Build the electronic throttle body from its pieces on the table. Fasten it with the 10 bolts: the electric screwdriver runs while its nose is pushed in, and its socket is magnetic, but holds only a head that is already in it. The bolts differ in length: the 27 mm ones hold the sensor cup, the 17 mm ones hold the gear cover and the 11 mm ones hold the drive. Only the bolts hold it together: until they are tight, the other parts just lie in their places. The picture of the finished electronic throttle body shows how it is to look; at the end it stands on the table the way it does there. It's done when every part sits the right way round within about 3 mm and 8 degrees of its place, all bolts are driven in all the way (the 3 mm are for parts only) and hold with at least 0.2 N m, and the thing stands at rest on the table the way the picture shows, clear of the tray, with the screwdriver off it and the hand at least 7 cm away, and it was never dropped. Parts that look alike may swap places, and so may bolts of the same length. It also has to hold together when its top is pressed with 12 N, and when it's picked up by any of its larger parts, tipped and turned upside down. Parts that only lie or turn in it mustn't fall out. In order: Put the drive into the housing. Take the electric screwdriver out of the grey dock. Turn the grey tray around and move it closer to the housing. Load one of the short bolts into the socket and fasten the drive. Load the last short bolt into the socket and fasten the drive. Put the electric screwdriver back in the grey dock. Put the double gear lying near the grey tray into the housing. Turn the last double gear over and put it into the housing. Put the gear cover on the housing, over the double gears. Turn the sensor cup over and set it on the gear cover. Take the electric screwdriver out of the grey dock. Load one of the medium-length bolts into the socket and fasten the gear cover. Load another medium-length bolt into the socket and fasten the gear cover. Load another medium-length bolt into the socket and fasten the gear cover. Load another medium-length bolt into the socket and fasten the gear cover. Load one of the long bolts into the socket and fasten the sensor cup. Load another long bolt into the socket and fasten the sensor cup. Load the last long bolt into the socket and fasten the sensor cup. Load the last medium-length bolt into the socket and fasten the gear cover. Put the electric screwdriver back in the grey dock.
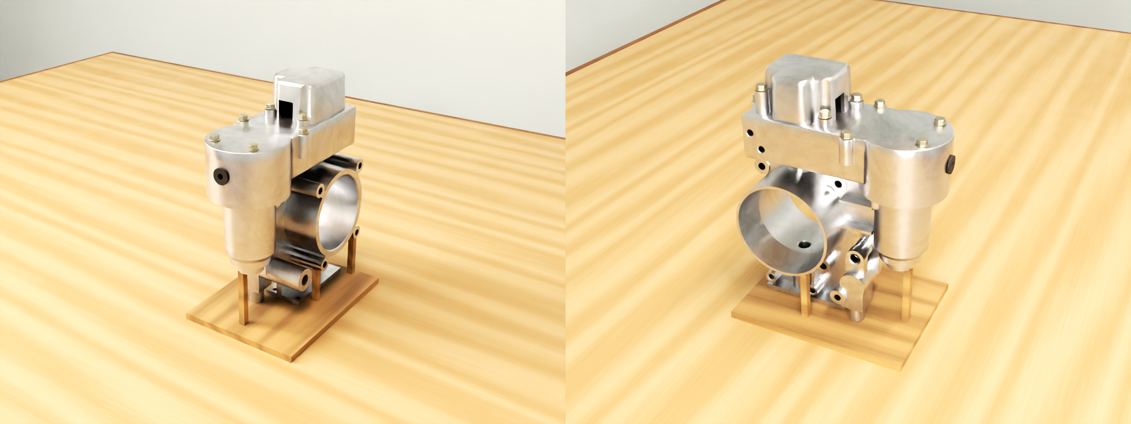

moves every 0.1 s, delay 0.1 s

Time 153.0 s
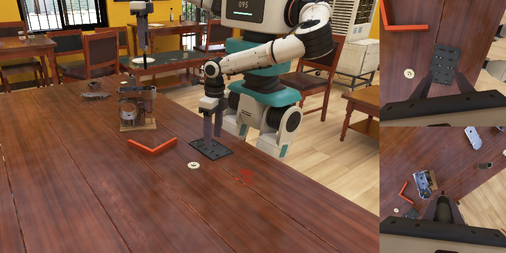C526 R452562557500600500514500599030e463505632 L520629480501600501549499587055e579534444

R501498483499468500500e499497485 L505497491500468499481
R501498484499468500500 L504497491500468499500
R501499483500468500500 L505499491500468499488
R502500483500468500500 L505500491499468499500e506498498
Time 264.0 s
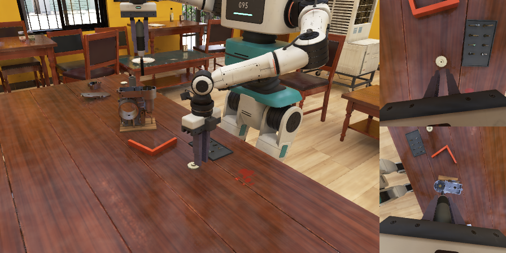C526 R452562537500600500402500482030e460508610 L507632449500600500571500571020e578542446

L489509510
L495508505
L498507502500500500500
L500505500
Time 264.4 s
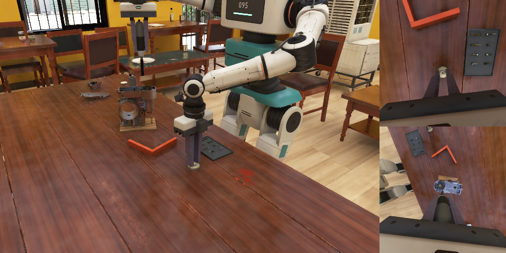C526 R452562537500600500402500482030e460508610 L502636454499600500573500569020e573545449

L500502499
hold
L500500500
hold
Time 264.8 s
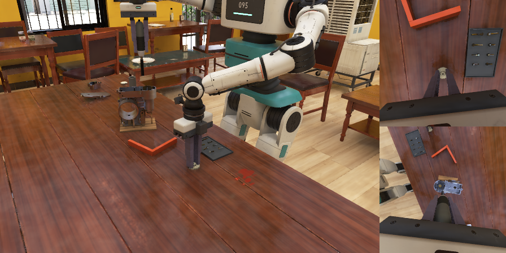C526 R452562537500600500402500482030e460508610 L502638454500600500573500569020e572545450

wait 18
L500500500500500500497
L500500500500500500496
L500500500500500500508
L500500500500500500508
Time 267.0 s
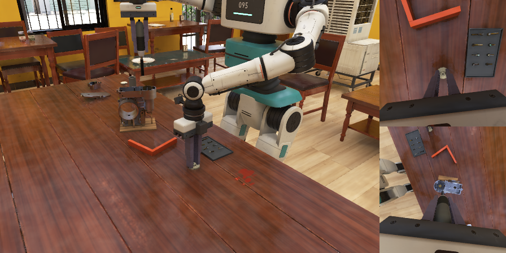C526 R452562537500600500402500482030e460508610 L502638454500600500573500569019e572545450

L500500500500500500497
hold
hold
L500500500500500500496
L500500500500500500508
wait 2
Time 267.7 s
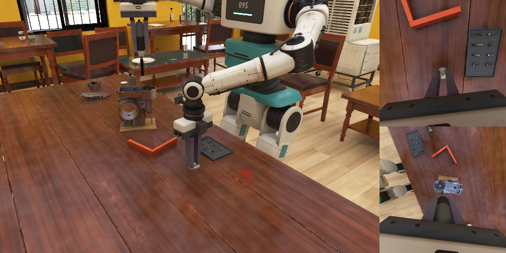C526 R452562537500600500402500482030e460508610 L502638454500600500573500569017e572545450

hold
hold
hold
hold
hold
hold
hold
hold
hold
L500500500500500500490
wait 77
R499499503500499500500 L500498500
R498499508500497500500 L500495500
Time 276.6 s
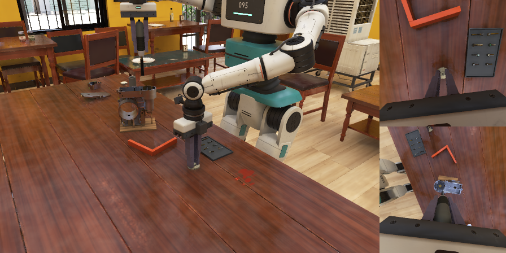C526 R452562537500600500402500482030e460508610 L502638454500600500573500569016e572545450

R495500517500494500500 L500489500
R491502527500491500500 L500483499
R487503535500488500500 L501483499
R484504541500486500500e501504538 L501487500
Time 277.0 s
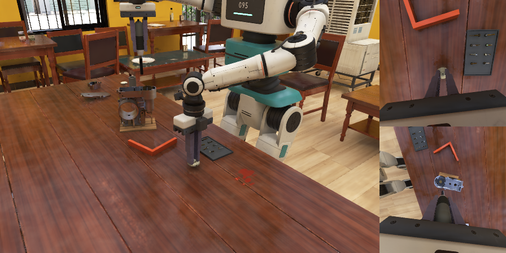C526 R450563544500600500404500474030e460510617 L502633454500600500573500569016e573543449

R485506543501486500500 L501492500
R487509542501486500500
R488511540501486500500
R488511540501486500500
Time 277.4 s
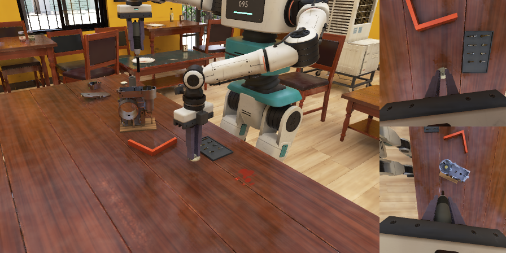C526 R443566563500600500411500454030e462513634 L502629454500600500573500569016e574541448

R487511542501486499500
R485511543500485499500
R484510543500485500500
R485509542501486501500
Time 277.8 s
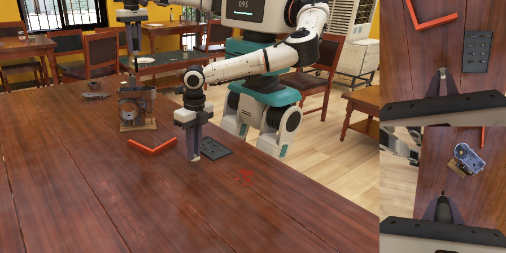C526 R438572581501600500424500435030e467517649 L502629454500600500573500569016e574541448

R487509542501486500500
R487509542501486500500
R487509542500486500500
R488509543500485500500
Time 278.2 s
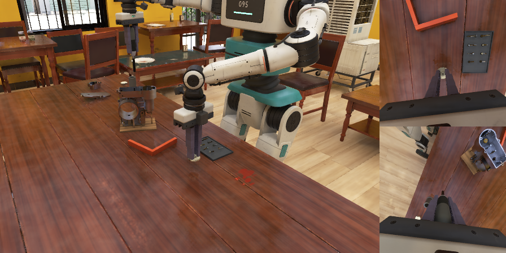C526 R432576601500600500440501420030e474520661 L502629454500600500573500569016e574541448

R488510543501485500500
R486510541501486501500
R486510537500487501500
R488510534500488500500
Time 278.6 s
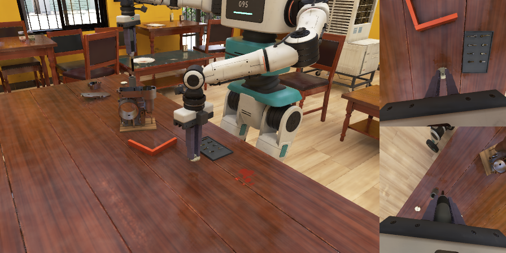C526 R426581619500600500459500409030e481522670 L502629454500600500573500569016e574541448

R491508528501490500500
R495504519501493500500
R497501510
hold
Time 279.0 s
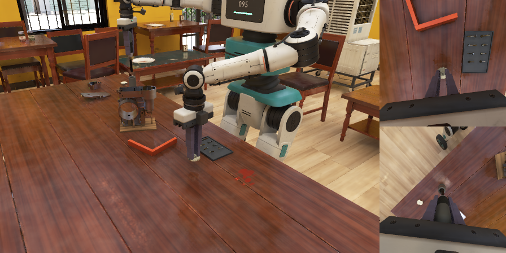C526 R422585632500600501474501404030e484523673 L502629454500600500573500569016e574541448

hold
hold
hold
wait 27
R500505500
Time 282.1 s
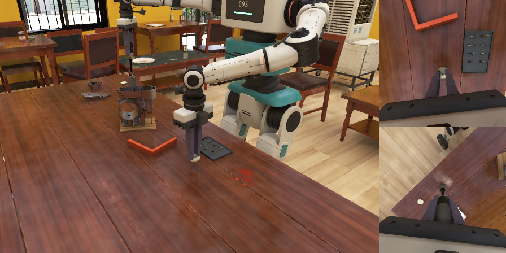C526 R422585633500600501474501403030e484523673 L502629454500600500573500569016e574541448

R500512500
R501520499
R501527498500499501500
R500529499
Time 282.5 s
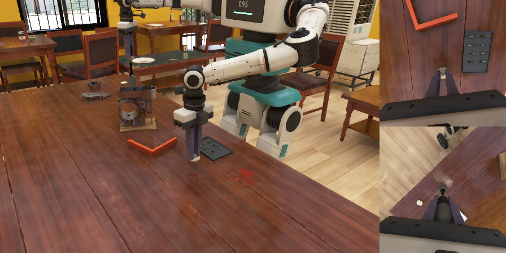C526 R422590633500600501474501403030e484523673 L502629454500600500573500569016e574541448

R499529501
R499529501
R500529500
R500524499
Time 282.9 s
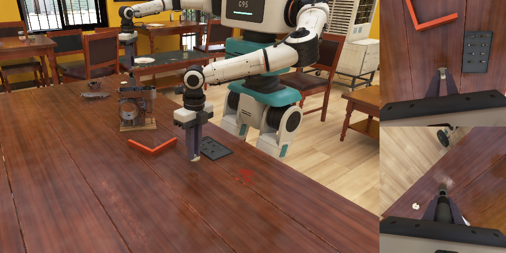C526 R422604633500600501475501403030e484525673 L502629454500600500573500569016e574541448

R500518500
R500512500
R500508500
R500505499
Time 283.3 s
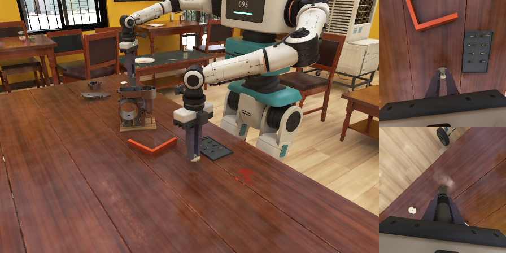C526 R422613632500600501475501403030e483526672 L502629454500600500573500569016e574541448

R500503499
R499502499
hold
hold
hold
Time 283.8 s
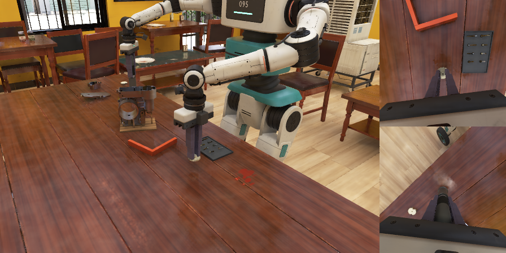C526 R422615633500600501475501403030e482526672 L502629454500600500573500569016e574541448

R499501498
hold
hold
hold
hold
hold
hold
hold
hold
hold
hold
hold
hold
hold
R499501498499500500500
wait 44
R499502498500500500528
hold
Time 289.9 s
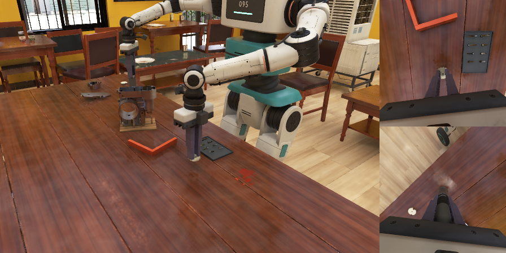C526 R422615633500600501475501403030e482526671 L502629454500600500573500569016e574541448

hold
hold
hold
hold
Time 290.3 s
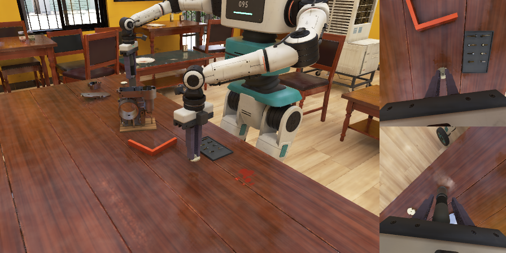C526 R422615632500600501475501403058e482526671 L502629454500600500573500569016e574541448

R500499501 L500498501
R500495500 L501493502500497500500
R501489499 L504485504500492500500
R501481499 L507474507500486500500
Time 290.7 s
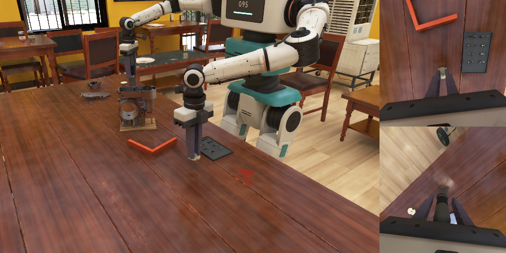C526 R422614632500600501475501403058e482526671 L502628454500600500571500570016e574540448

R501475499 L509465510500482500500
R500470500 L509457511501479500500
R500468501500500500500 L509453512501478499500
R501467501 L509451512501477499500
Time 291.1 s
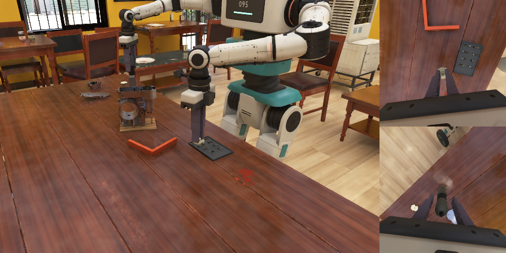C526 R422604632500600501475501403058e484525673 L506613458499600500551501586016e579534444

R501468500 L510453512500477499500
R501469499500501500500 L509459512500479499500
R501471498500504500500 L508467511501482499500
R502473495500509499500 L506477508501488499500
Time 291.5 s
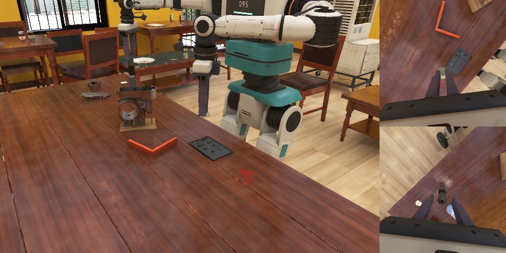C526 R423589632499600501474501403058e485523674 L510593463499600500519500598016e582526443

R502477490500516499500 L503486504500493500500
R501485486500524500500 L501494502
R502492483500529500500
R503499481500531500500
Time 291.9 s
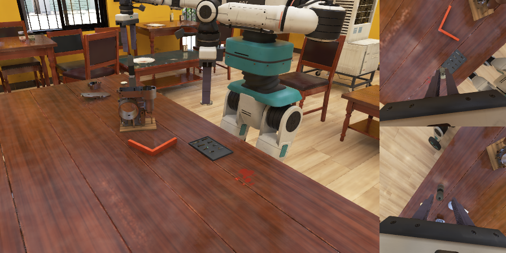C526 R423579628500600501451500413058e483523672 L511586466500600500506500600016e583523442

R503505480500532500503
R502509480500533500500
R502512480499533500500
R502515480499532500500e494499493
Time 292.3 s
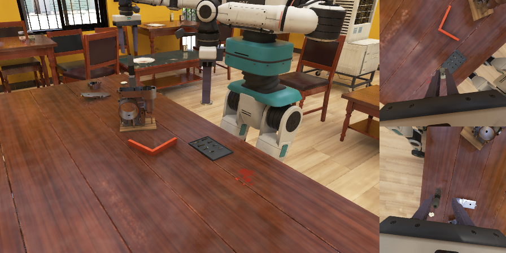C526 R424581619500600501416501446058e479523668 L511585466500600500506500600016e583523442

R503516480500532500496
R503518480500533500500
R503519479499533500500
R503518480499532501506
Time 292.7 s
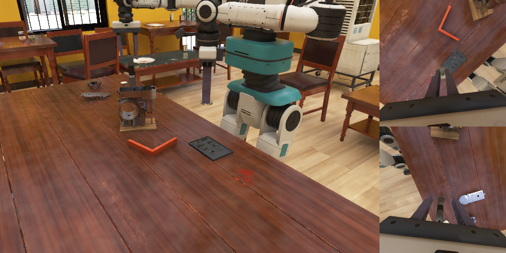C526 R425588610500600501400500493061e476524664 L511586466500600500506500600016e583523442

R503517481500532501500
R503517481500532500500
R502516482499533500500e493502490
R503517482499533500500
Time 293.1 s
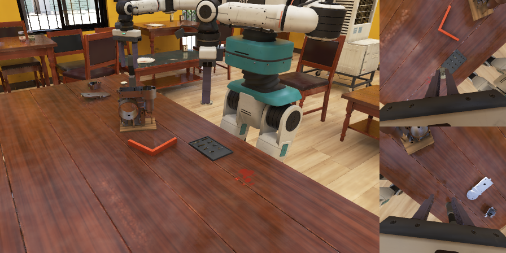C526 R426596601500600501409500542057e473526660 L511586466500600500506500600016e583523442

R503516481500532500503
R503518480500532500503
R502519479500533501496
R502518480500533501500
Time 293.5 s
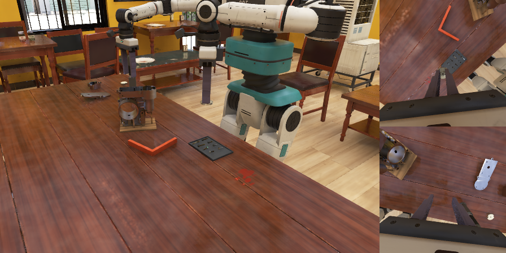C526 R427603593500600500440500580060e469528654 L511585466500600500506500600016e583523442

R502517481499532500500
R503518481499532500500e494505486
R503518482500532500500
R503516484500529500500
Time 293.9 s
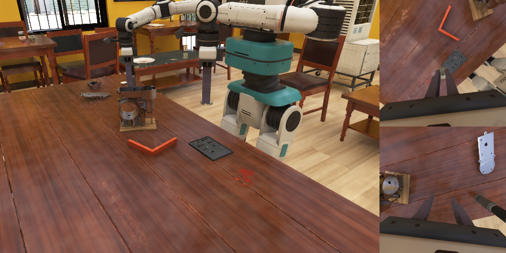C526 R428612584500600500486500599057e466532647 L511586466500600500506500600016e583523442

R503514487500525500500
R502509490500518501500 L500500500
R501505493500510501500
R500502497500504500500
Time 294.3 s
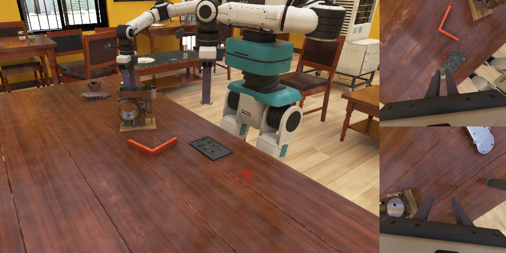C526 R429618578500600500524500597057e464534642 L511586466500600500506500600016e583523442

hold
R500500500
hold
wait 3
R500500501 B498500498
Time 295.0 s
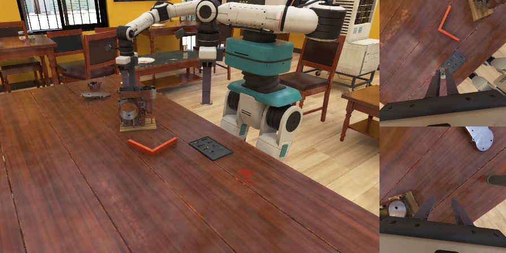C526 R429618577500600500527500596057e464535641 L511586466500600500506500600016e583523442

R500500505500501500500 L497500502 B490500490
R501500513500503500500 L491500506500502500500 B478500478
R502499522499504500500 L486498512499504500500 B466501465
R502499527499505500500 L484498515499505500500 B456502455
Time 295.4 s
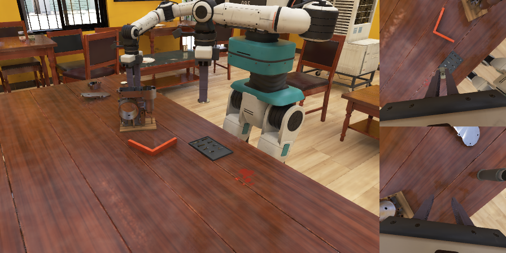C526 R435618591500600501534499594057e471534650 L509586474500600501513499599016e580523446

R503500526500505500500 L484499515500505500500 B448503447
R504499522500504500500 L487500513500504501500 B442503441
R504499518500503501500 L490499512500503501500 B438503438
R504499513500502500500 L493499509500502501500 B437503436
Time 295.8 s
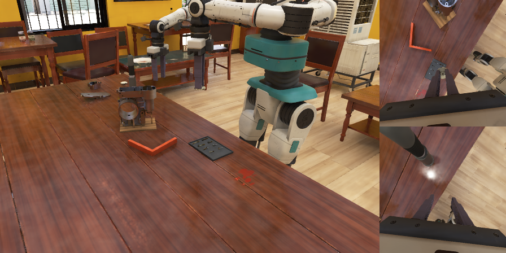C526 R464618638500600500556500583057e509533685 L508586507501600500536500593016e572523464

R503500507500501500500 L496500505 B439504437
R501500501 L499500500 B442504441
R498500494 L502500495 B448503447
R495500490500498500500 L504500491500499500500 B456502454
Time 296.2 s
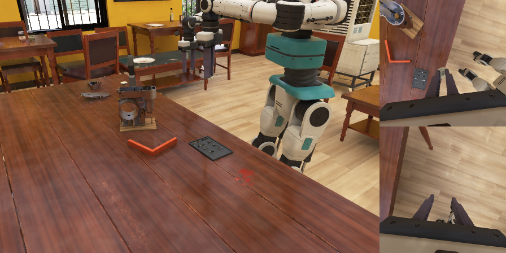C526 R503618674499600500571500570057e559532713 L520585537500600500554500584016e573523483

R491500486500497499500 L505501487500497500500 B466501464
R489500482501496499500 L506502483501496500500 B477501475
R487500477501495500500 L508501480501495499500e513497485 B488500488
R486500477500496500500 L509501480500495499500 B500500493
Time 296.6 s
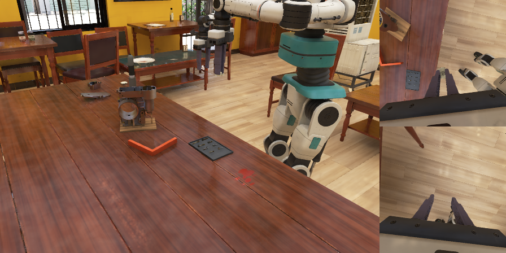C526 R521618682500600500575500567057e584534720 L531585544499600501558500581016e579523488

R490501486500497500500 L505502487 B512500486
R499502501500500500500 L498502500500501499500 B523499472
R508502515500503500500 L492500514500503499500 B532498458
R514502522500505500500 L490500521499505500500 B540498446
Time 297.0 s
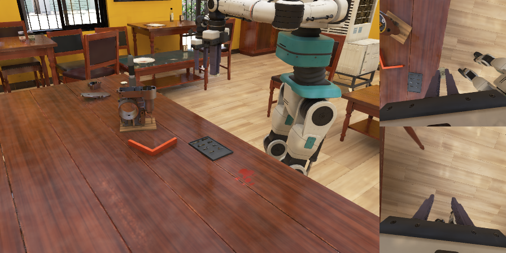C526 R517618686499600500577500564057e581534719 L522586548500600501562499579016e573523487

R516501521499505499500 L492500521499505500500 B546498437
R515500516499505499500 L494500517500504500500 B551497432
R513500511500503500500 L496500514500504500500 B553496429
R509501507500502500500 L498500510 B553496429
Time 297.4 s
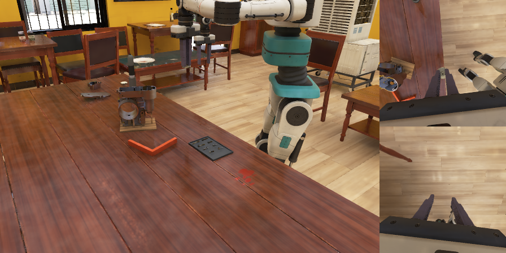C526 R524618717500600500591500540057e594532733 L492586582501600500580499560016e530523511

B550497432
R498500499 L500500498 B545497439
R493499495500498500500 L500500492501498501500 B539498448
R487499493500497500500 L501499487501497501500 B531499459
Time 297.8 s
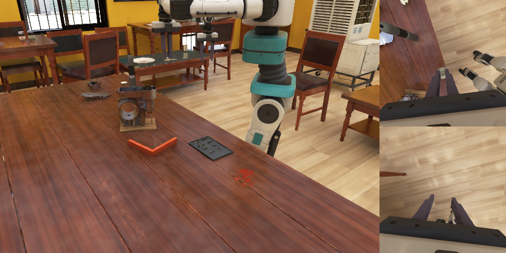C526 R530618740500600500598500520057e603532741 L470586615501600500591500541016e491522540

R482499490501496500500 L500499482501496500500 B521499471
R478499488501495500500 L500500478500495500500 B510500485
R475499487500494500500 L500499475500494500500 B504500500
R472499485500494500500 L499499472500494500500 B505500514
